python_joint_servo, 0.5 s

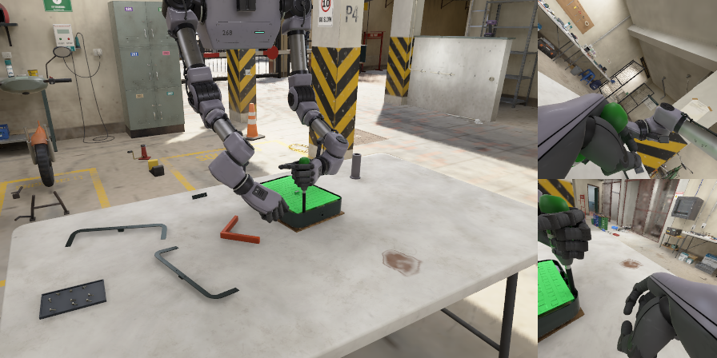R joints 29 -4 46 41 -65 -47, 530 -82 107, -29 31 -91, 74 68 0, 1, tips 16 35 109, 22 58 109, 5 44 74, -11 40 66, -27 37 60. L joints 8 -1 64 102 -65 -23, 456 -9 224, -17 -98 4, -98 17 -7, 2, tips 14 -23 126, 20 -36 117, 5 -44 78, -11 -39 75, -27 -36 73. Torso joints 647. Base. Camera 1500 -502 641, -86 36 -37, 39 92 -1
right.servo_j([0.514, -0.077, 0.805, 0.711, -1.137, -0.817])
right.gripper.move(0.001)
right.move_thumb(0.016, 0.035, 0.109)
right.move_index(0.022, 0.058, 0.109)
right.move_middle(0.005, 0.044, 0.074)
right.move_ring(-0.011, 0.040, 0.066)
right.move_little(-0.027, 0.037, 0.060)
left.servo_j([0.144, -0.018, 1.121, 1.786, -1.136, -0.404])
left.gripper.move(0.002)
left.move_thumb(0.014, -0.023, 0.126)
left.move_index(0.020, -0.036, 0.117)
left.move_middle(0.005, -0.044, 0.078)
left.move_ring(-0.011, -0.039, 0.075)
left.move_little(-0.027, -0.036, 0.073)
torso.move(0.647)
base.move(0.000, 0.000, 0.000)

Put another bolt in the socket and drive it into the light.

right.servo_j([0.525, -0.076, 0.779, 0.718, -1.125, -0.829])
right.move_thumb(0.016, 0.035, 0.108)
right.move_middle(0.005, 0.044, 0.073)
left.servo_j([0.154, -0.015, 1.096, 1.797, -1.142, -0.423])
left.gripper.move(0.000)
left.move_thumb(0.014, -0.026, 0.127)
left.move_middle(0.005, -0.044, 0.074)
left.move_ring(-0.011, -0.040, 0.066)
left.move_little(-0.028, -0.038, 0.059)
torso.move(0.662)
